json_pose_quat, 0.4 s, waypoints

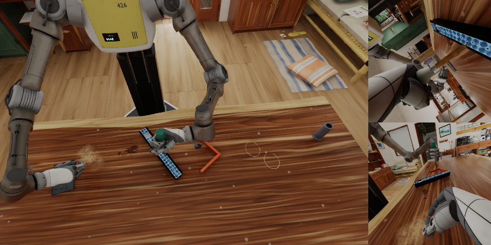R 574 -251 75, -69 6 -72, 13 99 -5, 0, tips 18 40 123, 19 62 124, 7 47 80, -11 43 71. L 626 95 190, 70 -72 -5, 72 70 4, 0, tips 22 -63 116, 21 -40 74, 6 -39 74, -10 -35 68. Base. Camera 954 203 869, -56 4 -83, 11 99 -2
{"right": {"position": [0.574, -0.251, 0.075], "rotation": [0.376, -0.070, -0.924, -0.003], "gripper": 0.000, "thumb": [0.018, 0.040, 0.123], "index": [0.019, 0.062, 0.124], "middle": [0.007, 0.047, 0.080], "ring": [-0.011, 0.043, 0.071]}, "left": {"position": [0.626, 0.095, 0.190], "rotation": [0.641, 0.294, 0.661, -0.256], "gripper": 0.000, "thumb": [0.022, -0.063, 0.116], "index": [0.021, -0.040, 0.074], "middle": [0.006, -0.039, 0.074], "ring": [-0.010, -0.035, 0.068]}, "base": [0.000, 0.000, 0.000]}

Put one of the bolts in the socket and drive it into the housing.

{"right": {"position": [0.598, -0.280, 0.058], "rotation": [0.229, 0.094, -0.967, 0.054], "thumb": [0.018, 0.040, 0.122], "ring": [-0.011, 0.044, 0.071]}, "left": {"position": [0.626, 0.095, 0.191], "rotation": [0.639, 0.295, 0.663, -0.255], "thumb": [0.024, -0.071, 0.111], "index": [0.022, -0.046, 0.060], "middle": [0.005, -0.050, 0.064], "ring": [-0.010, -0.044, 0.057]}}
